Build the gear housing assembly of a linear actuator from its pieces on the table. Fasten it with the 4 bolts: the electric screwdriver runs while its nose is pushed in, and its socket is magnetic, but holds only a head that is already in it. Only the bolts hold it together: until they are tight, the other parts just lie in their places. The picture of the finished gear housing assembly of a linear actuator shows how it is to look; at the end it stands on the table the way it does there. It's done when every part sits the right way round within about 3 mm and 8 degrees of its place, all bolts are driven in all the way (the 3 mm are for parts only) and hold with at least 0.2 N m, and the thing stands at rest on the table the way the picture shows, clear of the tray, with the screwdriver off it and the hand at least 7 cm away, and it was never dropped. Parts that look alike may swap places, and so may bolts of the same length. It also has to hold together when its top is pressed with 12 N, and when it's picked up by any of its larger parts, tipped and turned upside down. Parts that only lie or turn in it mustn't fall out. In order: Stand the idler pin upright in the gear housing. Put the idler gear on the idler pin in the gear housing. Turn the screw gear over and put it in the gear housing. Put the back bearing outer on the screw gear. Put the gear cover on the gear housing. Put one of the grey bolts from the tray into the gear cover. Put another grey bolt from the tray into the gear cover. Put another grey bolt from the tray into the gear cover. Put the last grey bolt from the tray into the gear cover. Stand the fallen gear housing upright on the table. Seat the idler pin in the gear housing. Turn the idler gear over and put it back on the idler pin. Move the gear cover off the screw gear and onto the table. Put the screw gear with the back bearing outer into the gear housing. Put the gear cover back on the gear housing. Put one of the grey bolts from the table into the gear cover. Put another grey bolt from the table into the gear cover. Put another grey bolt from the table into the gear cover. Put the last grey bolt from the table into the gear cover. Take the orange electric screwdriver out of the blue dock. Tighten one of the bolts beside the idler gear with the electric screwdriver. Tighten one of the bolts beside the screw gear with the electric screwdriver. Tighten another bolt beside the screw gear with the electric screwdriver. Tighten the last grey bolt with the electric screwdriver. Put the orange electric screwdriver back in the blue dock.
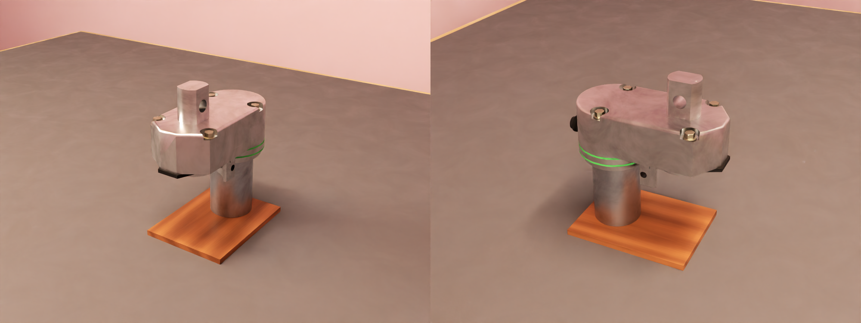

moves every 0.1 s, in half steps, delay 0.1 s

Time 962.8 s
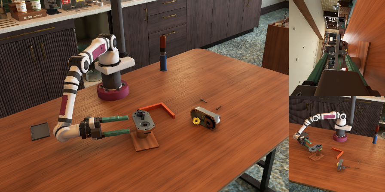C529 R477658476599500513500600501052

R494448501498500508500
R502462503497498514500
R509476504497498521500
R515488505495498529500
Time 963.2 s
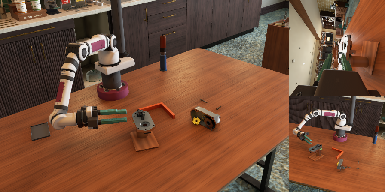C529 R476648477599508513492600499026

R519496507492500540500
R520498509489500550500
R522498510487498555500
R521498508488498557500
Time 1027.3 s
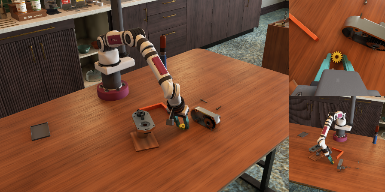C529 R533681503522590537586500449033

R500486500
R500476504498500504500
R502466511495500510500
R504456518490500518500
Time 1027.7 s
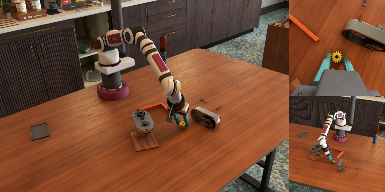C529 R533678504521591536586501449033

R506448529486498527500
R509444537480498536500
R512448545473498543500
R512458549469498545500
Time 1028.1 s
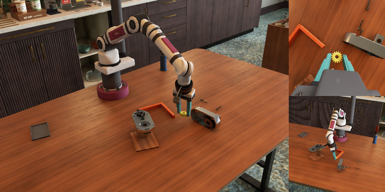C529 R535667510501597524585512449033

R512468549464500544500
R512478549460500542500
R514488548456498539500
R515494547454498536500
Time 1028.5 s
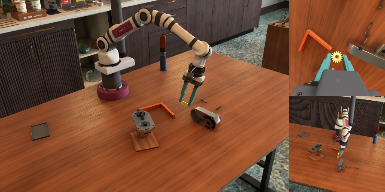C529 R538662520471596498580523444033

R516498549449496532500
R519504549449496527500
R518514548449494525500
R519524545448494523500
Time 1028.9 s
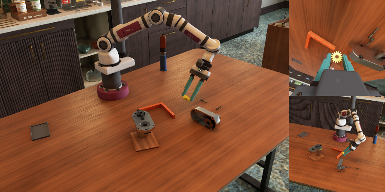C529 R541662531451580465576520438033

R518536543450492517500
R518546540454492513500
R517548534459492509500
R514544526468492506500
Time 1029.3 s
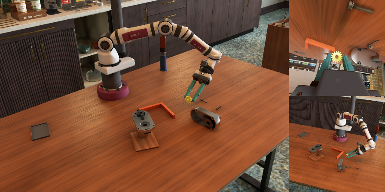C529 R545669538445558440577509437033

R511538517479494504500
R506532510485496502500
R503524505
R501518502
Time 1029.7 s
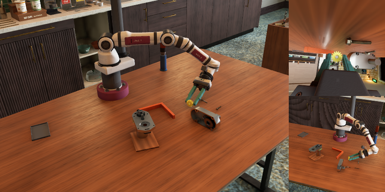C529 R547678543446543428580500440033

R500512500
R500508500
hold
R500504500
